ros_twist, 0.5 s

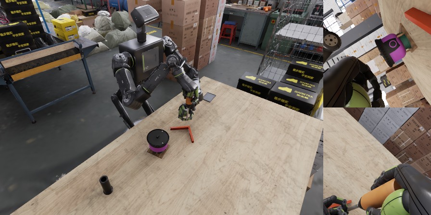R 537 -142 304, 2 0 -100, 99 12 2, 28, tips 14 24 124, 24 67 125, 6 67 125, -10 43 56, -21 41 51. L 538 -150 142, 69 -71 -14, 71 70 -3, 0, tips 18 -39 106, 19 -52 108, 6 -45 64, -10 -42 58, -22 -42 52. Base. Camera 950 -818 884, -52 57 -64, 74 67 -1

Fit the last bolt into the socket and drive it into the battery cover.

right_twist: {linear: {x: 0.001, y: -0.001, z: 0.009}, angular: {x: 0.00, y: 0.00, z: 0.00}}
right_gripper: {position: 0.013}
right_thumb: {thumb_x: 0.000, thumb_y: 0.000, thumb_z: 0.000}
right_index: {index_x: 0.000, index_y: 0.000, index_z: 0.000}
right_middle: {middle_x: 0.000, middle_y: 0.000, middle_z: 0.000}
right_ring: {ring_x: 0.000, ring_y: 0.000, ring_z: 0.000}
right_little: {little_x: 0.000, little_y: 0.000, little_z: 0.000}
left_twist: {linear: {x: 0.000, y: 0.000, z: 0.000}, angular: {x: 0.00, y: 0.00, z: 0.00}}
left_gripper: {position: 0.000}
left_thumb: {thumb_x: 0.000, thumb_y: 0.000, thumb_z: 0.000}
left_index: {index_x: 0.000, index_y: 0.000, index_z: 0.000}
left_middle: {middle_x: 0.000, middle_y: 0.000, middle_z: 0.000}
left_ring: {ring_x: 0.000, ring_y: 0.000, ring_z: 0.000}
left_little: {little_x: 0.000, little_y: 0.000, little_z: 0.000}
cmd_vel: {linear: {x: 0.000, y: 0.000}, angular: {z: 0.000}}
